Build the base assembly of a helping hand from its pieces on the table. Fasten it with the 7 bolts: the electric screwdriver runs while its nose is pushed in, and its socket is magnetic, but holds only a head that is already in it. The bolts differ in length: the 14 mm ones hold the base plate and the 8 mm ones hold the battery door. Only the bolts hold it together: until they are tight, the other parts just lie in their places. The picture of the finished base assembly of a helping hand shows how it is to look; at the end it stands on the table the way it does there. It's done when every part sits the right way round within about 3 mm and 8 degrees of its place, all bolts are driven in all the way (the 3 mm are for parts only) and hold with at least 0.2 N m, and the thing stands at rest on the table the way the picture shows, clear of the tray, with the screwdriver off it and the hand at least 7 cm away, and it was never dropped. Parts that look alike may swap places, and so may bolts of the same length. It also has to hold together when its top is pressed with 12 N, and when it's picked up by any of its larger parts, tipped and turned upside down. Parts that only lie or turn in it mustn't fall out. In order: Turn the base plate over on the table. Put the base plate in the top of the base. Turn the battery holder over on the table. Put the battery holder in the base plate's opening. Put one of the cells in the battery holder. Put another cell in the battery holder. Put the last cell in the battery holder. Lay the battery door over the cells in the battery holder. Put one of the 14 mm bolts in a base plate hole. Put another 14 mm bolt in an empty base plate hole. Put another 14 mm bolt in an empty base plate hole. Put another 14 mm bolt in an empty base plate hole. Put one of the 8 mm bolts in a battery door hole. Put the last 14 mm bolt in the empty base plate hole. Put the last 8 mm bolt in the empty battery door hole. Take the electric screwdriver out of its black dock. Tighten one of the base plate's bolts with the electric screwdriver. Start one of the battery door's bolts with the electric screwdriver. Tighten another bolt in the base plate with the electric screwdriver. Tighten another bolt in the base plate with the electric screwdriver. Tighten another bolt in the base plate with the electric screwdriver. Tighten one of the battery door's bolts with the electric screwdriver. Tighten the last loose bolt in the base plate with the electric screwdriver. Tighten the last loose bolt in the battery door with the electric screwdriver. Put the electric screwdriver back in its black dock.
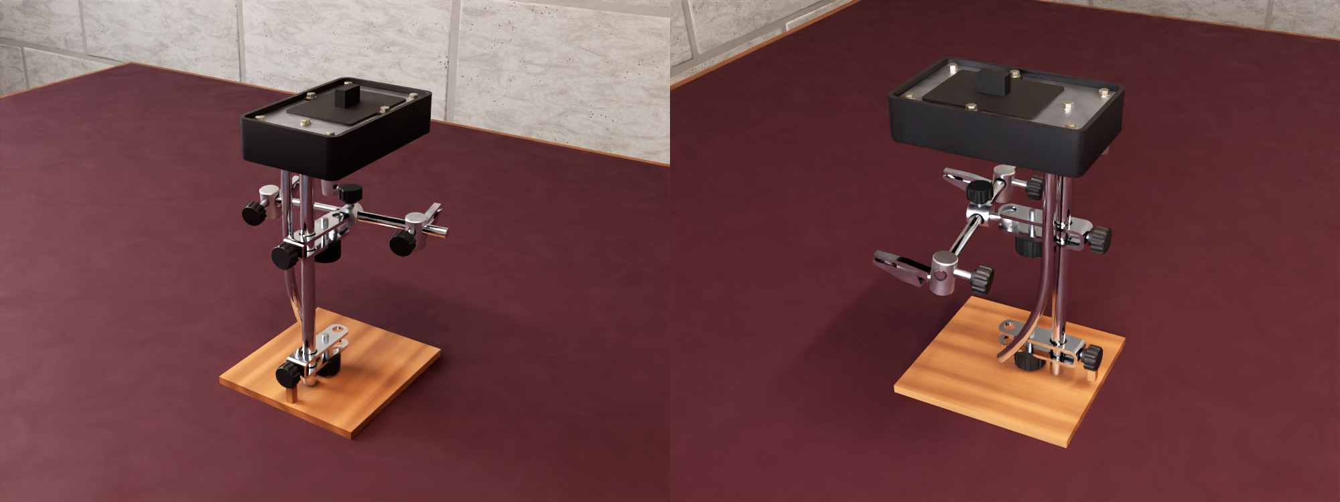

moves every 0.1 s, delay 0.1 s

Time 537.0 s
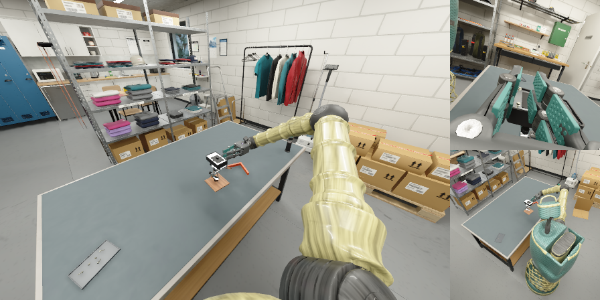C533 R504621428423497436436501577020e598555379 E463532

R500500499e518519495
Re517519495
Re515519495
Re514519495
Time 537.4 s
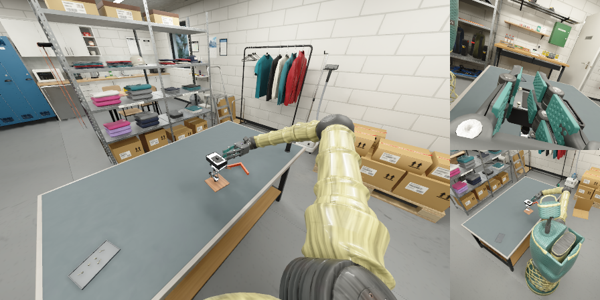C533 R504622428423497436436501577020e605563377 E463532

Re513519495
Re511517495
Re510517496
Re509516496
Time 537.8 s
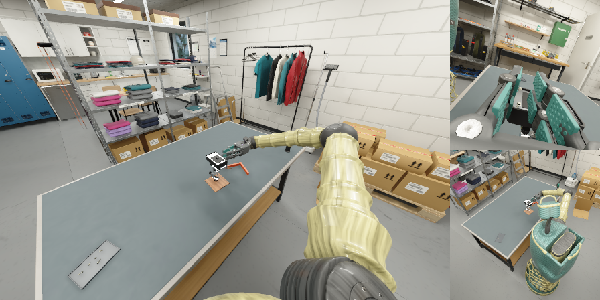C533 R504621428423497436436500577020e608568376 E463532

Re507514496
Re508516496
Re508515496
Re505512497
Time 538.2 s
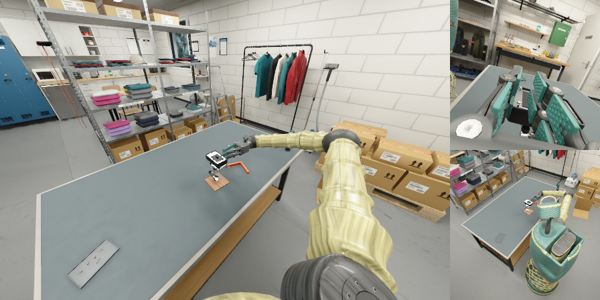C533 R504620428423497436436501577020e612575374 E463532

Re505514497
hold
Re503505498
hold
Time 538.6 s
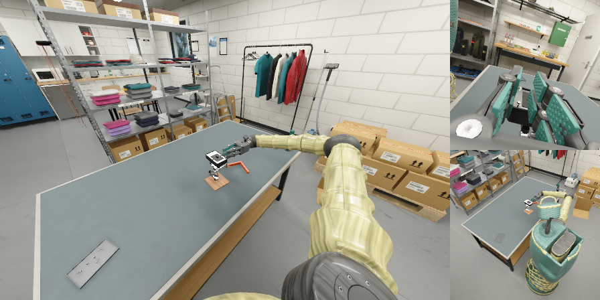C533 R504619428423497436436501577020e614579372 E463532

R499500499
hold
hold
hold
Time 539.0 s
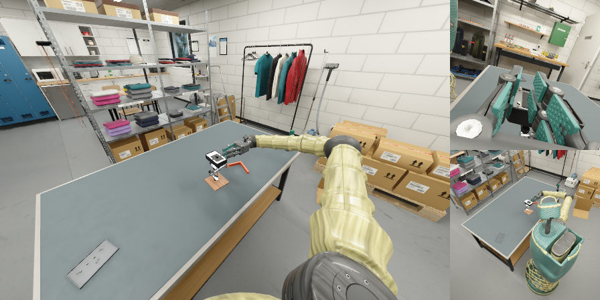C533 R504619428423497436436501577020e614579372 E463532

hold
hold
hold
hold
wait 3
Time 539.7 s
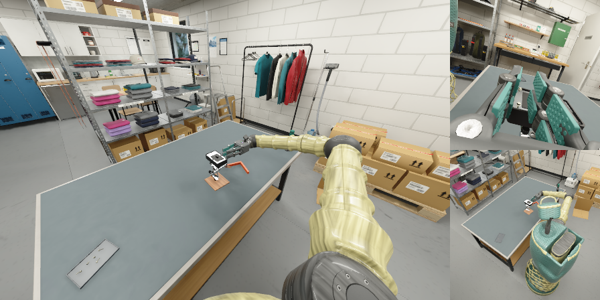C533 R504619428423497436436501577020e614579373 E463532

hold
hold
hold
E505502
E526510
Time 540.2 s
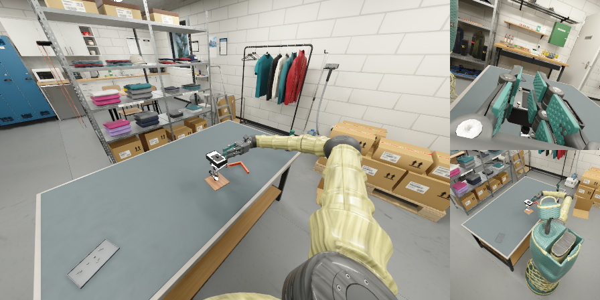C533 R504619428423497436436501577020e614579373 E463532

E557521
E583530
E591533
E577528
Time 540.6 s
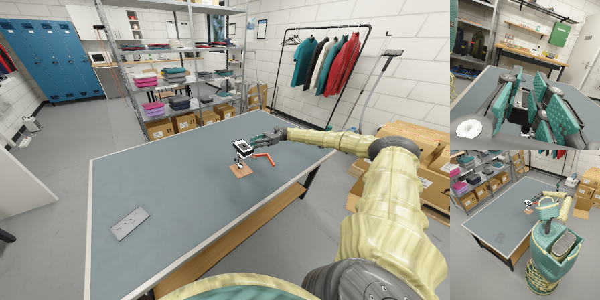C539 R563616419408497462462501592020e651577333 E481539

E548517
hold
hold
hold
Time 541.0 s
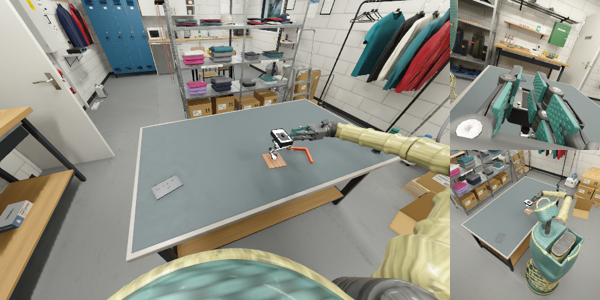C542 R593615407403497477477501597020e666576308 E490542

hold
hold
hold
R500499500500500500503
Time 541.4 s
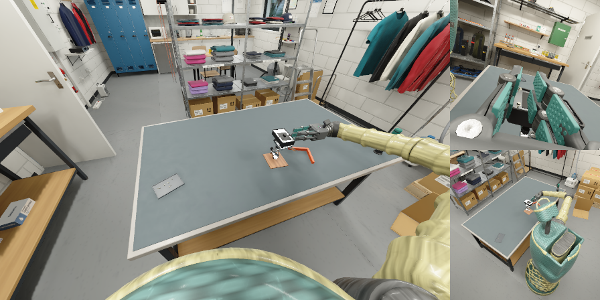C542 R594615406403497478478501597020e667576307 E490542

R502495500501500499500
R505487499501501498503
R494485495501501496500
R474488488502501493500
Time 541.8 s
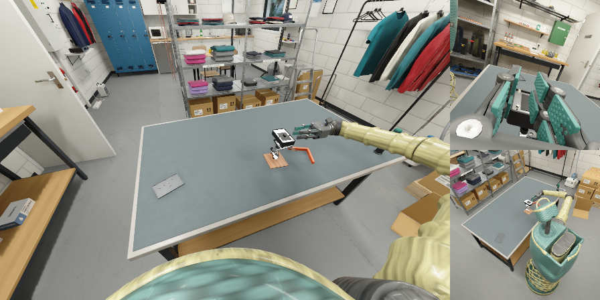C542 R595612406402499479479500598024e668575306 E490542

R457491484502501491500
R448490483502501490500
R446490482503501489500
R447490483503501489500
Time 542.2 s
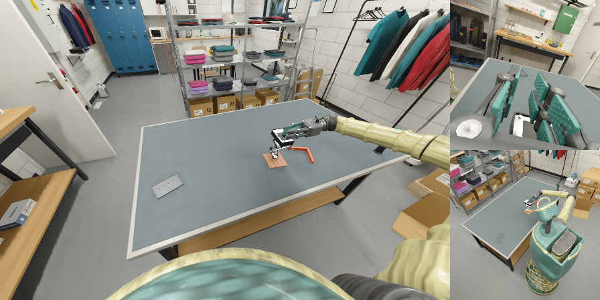C542 R575608399403513480480500598024e668572301 E490542

R448490482502502489500e501496497
R450490482502502490505
R450490481502502490500
R450491482502502489497
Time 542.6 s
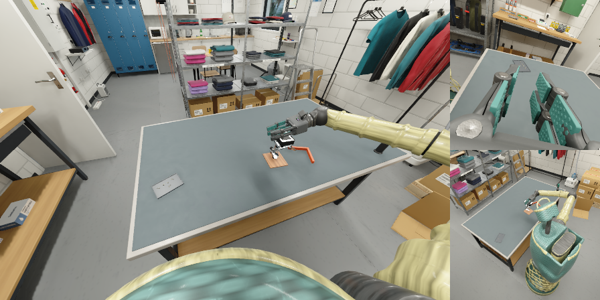C542 R553603392406529483482500598029e669568300 E490542

R452495484502501489500
R453497486502501489500e488483518
R451500487502502489500
R449503486502502489500
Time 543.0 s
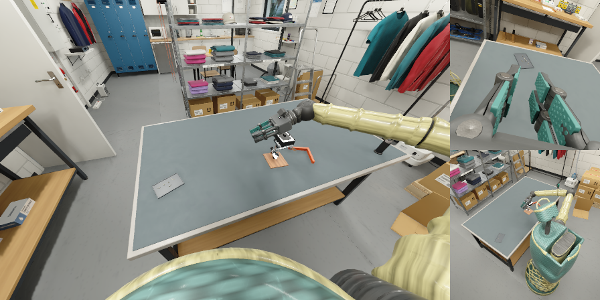C542 R533601385412544485484500599026e666561306 E490542

R447506487502501489500
R449509490502502489500e469468533
R450513493502502488505
R451516494502502488500e457462536
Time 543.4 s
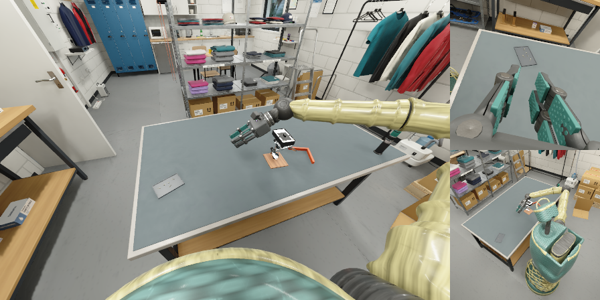C542 R511605381420559489486500599026e656549319 E490542

R451520494501502488500
R453523493501502489500
R455524494502502489500
R456524496502501489500e434461528
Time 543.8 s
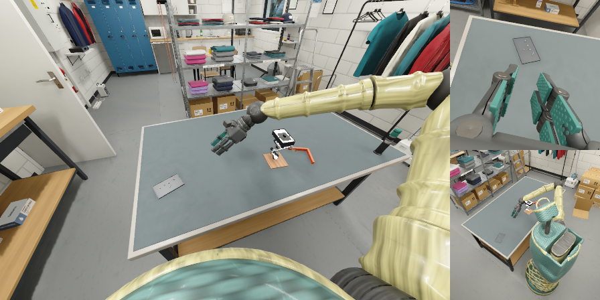C542 R490614378431572491488500599031e635532334 E490542

R456524498502501489500
R457526498501502489503e428471524
R457527498501502490500
R456528500502502490500e421479518
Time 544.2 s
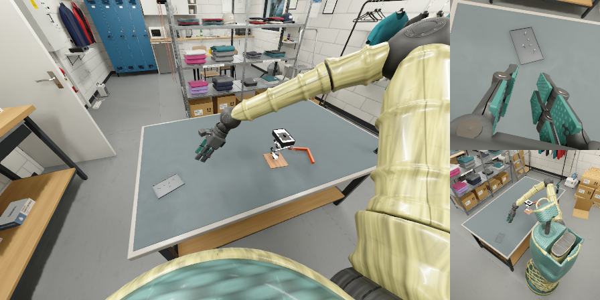C542 R468627377445583494490500599034e596514349 E490542

R456529502502502490500
R456530503501501490500
R458530503501501489500
R459529501501502489500e419496502
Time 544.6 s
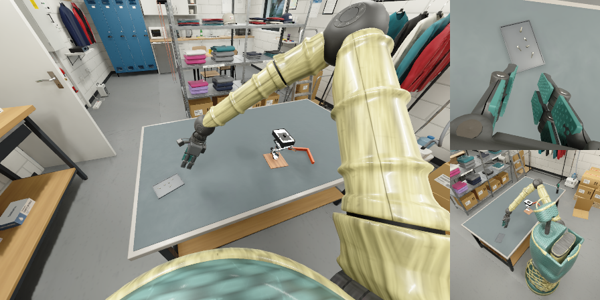C542 R452638378456590496491500600034e571510353 E490542

R459528499502502490500
R459527500502501490500e426507497
R459527502501501490500
R462527503501502490500e428511488
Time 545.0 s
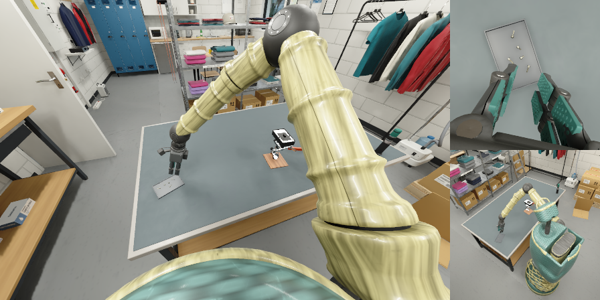C542 R433651379471596498493500600034e537511354 E490542

R470525503501502492500
R482522501501501496500
R492518500501500499500
R499509500
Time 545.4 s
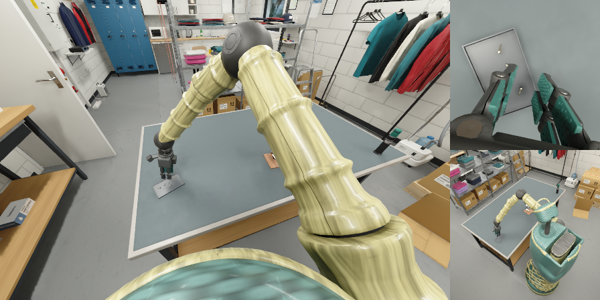C542 R423661380481598499495500600034e514518351 E490542

R500502499
hold
hold
hold
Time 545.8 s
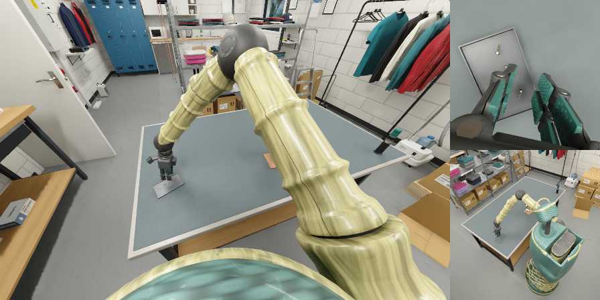C542 R422662379481598499495500600034e511519351 E490542

R500500500
hold
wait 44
R500501500500500499477
R499506499
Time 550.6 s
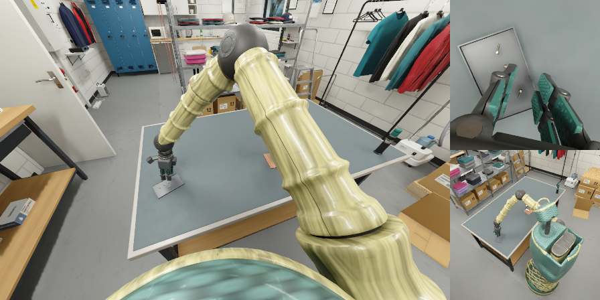C542 R422662379481598499495500600034e511519351 E490542

R498511499500500499500
R498512499500499499500
R499510500500499499500
R500507500
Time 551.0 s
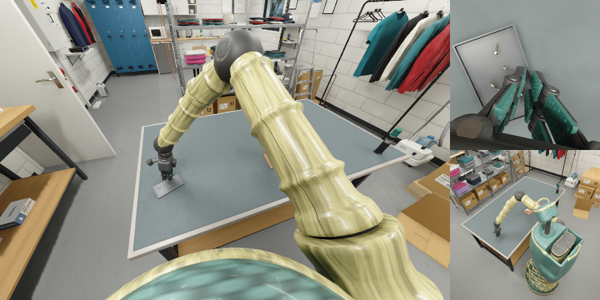C542 R422666379482598499494500600011e508521351 E490542

R500505500
R500503500
hold
hold
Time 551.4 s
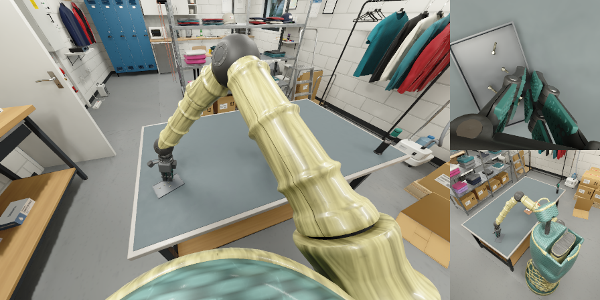C542 R422669379483598499494500600011e507523352 E490542

hold
Re477487482
hold
hold
hold
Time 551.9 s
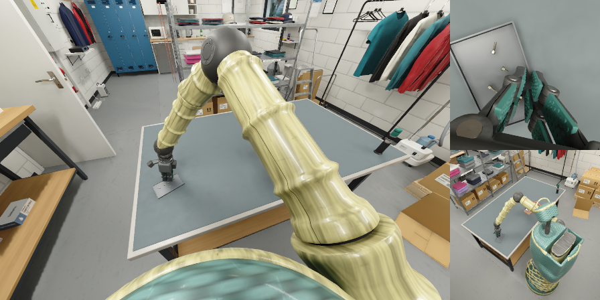C542 R422669379483599499494500600011e502520348 E490542

hold
hold
hold
hold
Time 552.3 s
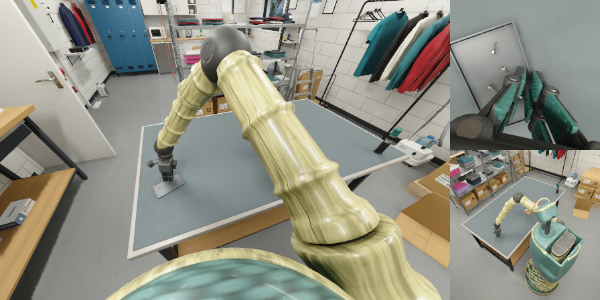C542 R422669379483599499494500600011e501520347 E490542

hold
hold
hold
hold
hold
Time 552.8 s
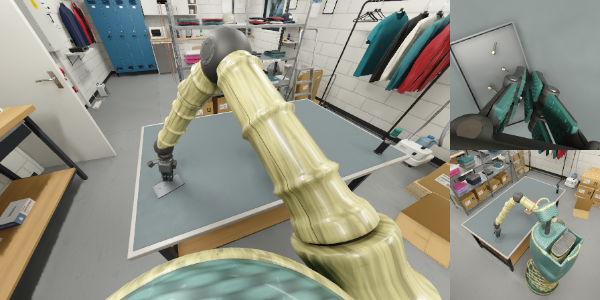C542 R422669379483599499494500600011e501520347 E490542

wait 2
R500500500500500500495
R500500500500500500495
R500500500500500500495
hold
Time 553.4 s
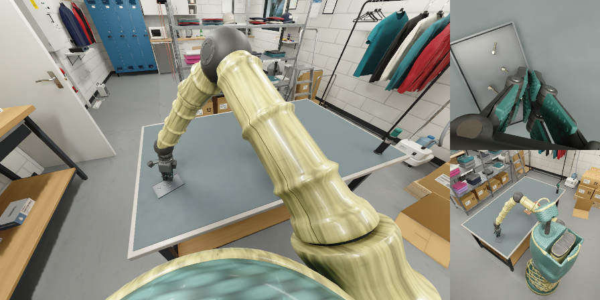C542 R422669379483599499494500600006e501520347 E490542

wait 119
R500499500
R500491500
R501481500500501501500
R508470503500501503500
R516463506500502505500e538476503
